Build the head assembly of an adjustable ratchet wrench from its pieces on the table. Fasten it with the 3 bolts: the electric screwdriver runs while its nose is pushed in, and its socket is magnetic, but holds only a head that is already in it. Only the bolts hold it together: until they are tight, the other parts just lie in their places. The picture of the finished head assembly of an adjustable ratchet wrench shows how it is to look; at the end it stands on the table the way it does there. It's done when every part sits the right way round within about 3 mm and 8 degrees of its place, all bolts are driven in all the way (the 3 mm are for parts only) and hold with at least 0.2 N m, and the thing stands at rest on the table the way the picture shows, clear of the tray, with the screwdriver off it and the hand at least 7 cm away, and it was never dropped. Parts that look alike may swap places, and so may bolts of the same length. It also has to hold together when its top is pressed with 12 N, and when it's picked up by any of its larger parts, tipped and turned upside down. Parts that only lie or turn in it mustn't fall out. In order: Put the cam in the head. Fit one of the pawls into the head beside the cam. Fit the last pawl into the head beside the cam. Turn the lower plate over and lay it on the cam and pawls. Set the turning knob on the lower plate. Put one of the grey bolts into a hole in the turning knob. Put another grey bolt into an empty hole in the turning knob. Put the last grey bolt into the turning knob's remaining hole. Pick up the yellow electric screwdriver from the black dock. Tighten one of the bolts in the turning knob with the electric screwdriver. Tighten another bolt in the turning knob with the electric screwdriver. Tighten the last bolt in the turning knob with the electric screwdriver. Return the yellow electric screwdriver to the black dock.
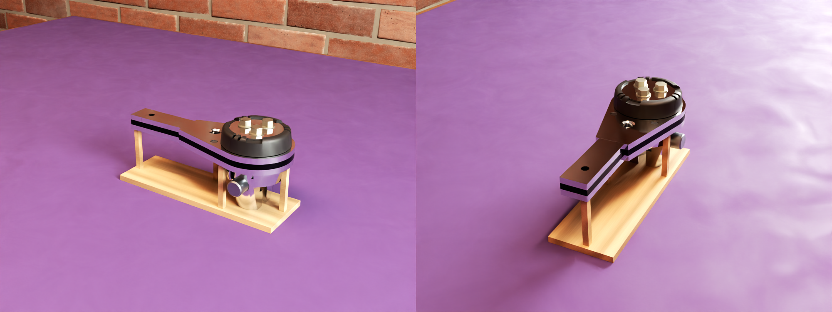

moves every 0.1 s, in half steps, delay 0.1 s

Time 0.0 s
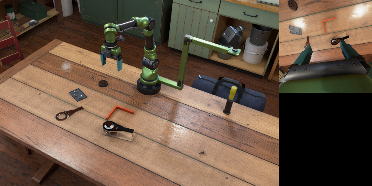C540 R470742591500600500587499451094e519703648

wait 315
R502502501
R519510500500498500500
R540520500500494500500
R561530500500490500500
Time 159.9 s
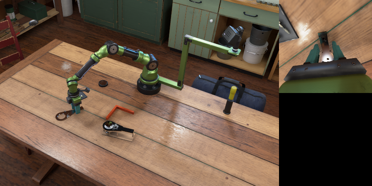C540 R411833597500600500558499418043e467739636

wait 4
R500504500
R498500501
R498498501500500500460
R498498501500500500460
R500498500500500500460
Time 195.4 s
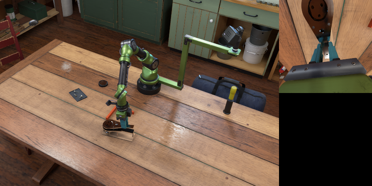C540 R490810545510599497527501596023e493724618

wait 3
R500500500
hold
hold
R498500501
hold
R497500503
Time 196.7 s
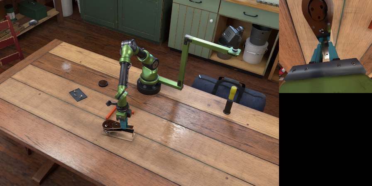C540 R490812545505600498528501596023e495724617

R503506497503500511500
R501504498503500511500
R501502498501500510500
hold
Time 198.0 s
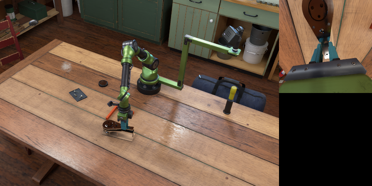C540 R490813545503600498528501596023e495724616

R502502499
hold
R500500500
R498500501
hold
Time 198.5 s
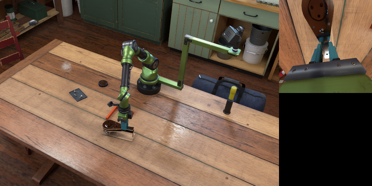C540 R490813545503600498528501596023e495724616

R496500501
R496500501501500502500
R498502501502500506500
R500504500502500508500
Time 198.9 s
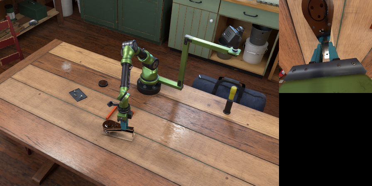C540 R490813545502600498528501596023e496724616

R502506499502500508500
R502504499502500508500
R500502500
hold
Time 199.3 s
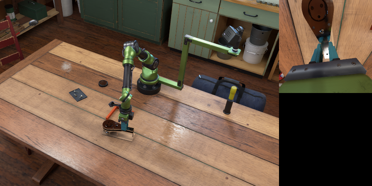C540 R490814545496600500528501596023e498724615

hold
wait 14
R500498500
R501494502499498498500
R499492502499496496500
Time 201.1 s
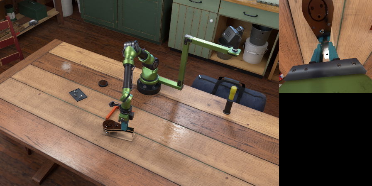C540 R490814545497600500528501596023e498724615

R500494500498498492500
R500496500498500492500
hold
R500504500
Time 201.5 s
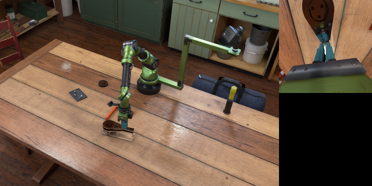C540 R490813545501600499527501596000e496724616

hold
R500498500
hold
hold
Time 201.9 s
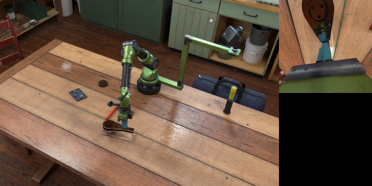C540 R490813545501600499527501596000e496724616

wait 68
R490500503
R479500506
R471500507
R469498507
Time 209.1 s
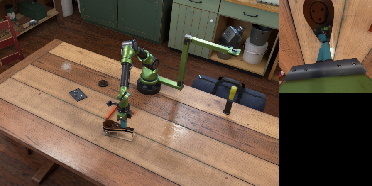C540 R488813545501600499527501596000e495724617

R467498510502500501500
R469500509
R473502508
R475502508
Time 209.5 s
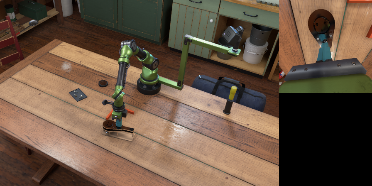C540 R481813547501600500527500596000e493724618

R482504503
R492508500
R498506501
hold
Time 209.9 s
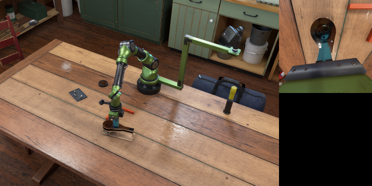C540 R478814548501600500527500596000e491725618

R500500500
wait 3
R498504501
hold
R498504501
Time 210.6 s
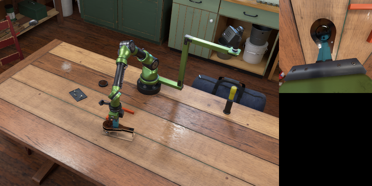C540 R477814548501600500527500596000e491725618

R498504501
R498506501
hold
R500508500
hold
R500510500
hold
R500500500
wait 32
R500502500
R499504498501500502500
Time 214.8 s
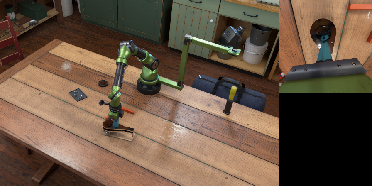C540 R477814548501600500527500596000e491725618

hold
R498504499
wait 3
R499506498
hold
R502506499
hold
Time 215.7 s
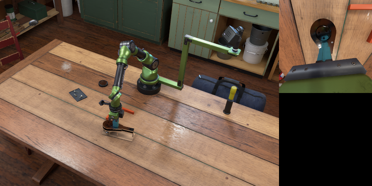C540 R477815548500600500527500596000e492725618

hold
R502506501
R501506502
R498506501
hold
R498508501
R500508500
R501508502
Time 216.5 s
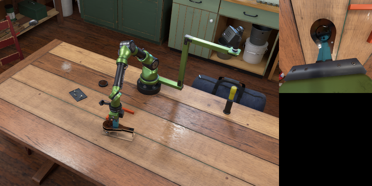C540 R477815548499600500527500596000e492725618

hold
R501510502
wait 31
R502502501
R504490501502500499540
R514484498
R523486493
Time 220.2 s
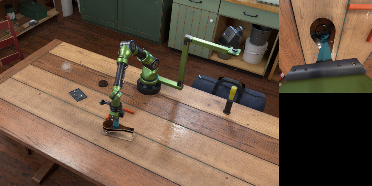C540 R479813548500600500527500596000e493724618

R533492492
R537496491
R539500490
R539502490
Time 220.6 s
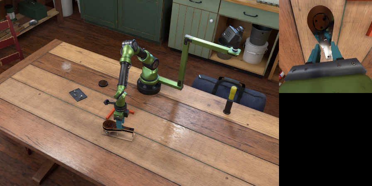C540 R486812546500600500527500596040e496724617

R531506493
R520512496
R510512497
hold
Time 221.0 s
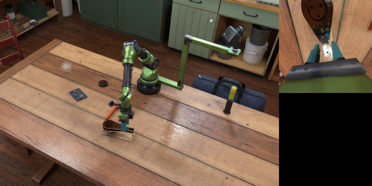C540 R491814545500600500527500596040e497724615

hold
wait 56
R500506500
R498512501499500498500
R498514501
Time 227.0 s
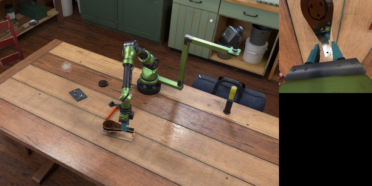C540 R491815545500600500527500596040e497724615

R498510499
hold
hold
R500500500500500500460
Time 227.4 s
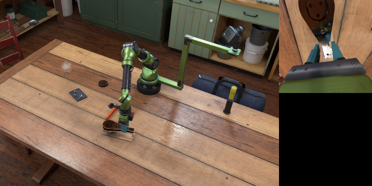C540 R491816545501600500527500596040e496725614

hold
hold
hold
hold
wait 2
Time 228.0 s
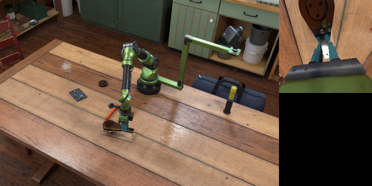C540 R491816545501600500527500596023e496725614

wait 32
R500498500501500498500
R500498500505500494500
R498498501505500494500
R498498501505500494500
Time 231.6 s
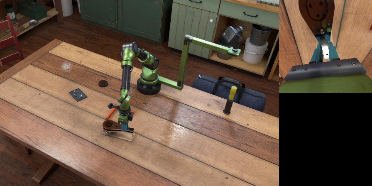C540 R491816545503600502527497596023e496726614

R498500501503500497500
R498502501
R498504501
R498506501
